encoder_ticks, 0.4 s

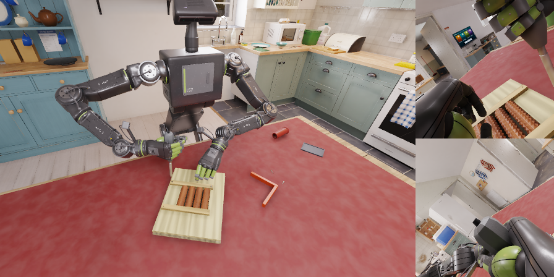R joints 29 81 -60 114 14 42 135, 356 -179 241, -26 97 2, 96 26 5, 0, tips 15 51 122, 16 60 124, 6 43 78, -10 38 74, -22 35 71. L joints 54 17 -81 98 19 -38 53, 457 -154 93, 17 -42 -89, -64 64 -42, 3, tips 17 -34 107, 18 -60 108, 6 -44 74, -10 -40 66, -21 -39 59. Torso joints 401. Base. Camera 946 -368 681, -72 37 -58, 43 90 3
2373,2972,1362,3349,2213,2525,3590,0,15,51,122,16,60,124,6,43,78,-10,38,74,-22,35,71,2664,2236,1121,3168,2259,1621,2654,3,17,-34,107,18,-60,108,6,-44,74,-10,-40,66,-21,-39,59,401,0,0,2048

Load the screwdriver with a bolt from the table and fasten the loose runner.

2378,2979,1365,3357,2211,2519,3597,0,16,64,117,18,49,120,6,42,73,-10,40,66,-21,39,60,2664,2236,1121,3167,2259,1621,2653,2,17,-34,107,18,-60,108,6,-43,73,-10,-40,65,-21,-39,59,401,0,0,2048
